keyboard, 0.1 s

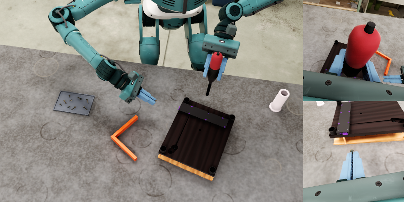R 7 987 634, 79 54 -28, -29 -6 -95, 2. L 198 783 600, -28 50 -82, -94 2 33, 34. Base. Camera 1830, 0 84 54, 100 0 0

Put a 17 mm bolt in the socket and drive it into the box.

R> d23 r3 s3 k1 e1 l4 x2 L> a12 f3 s1 x25
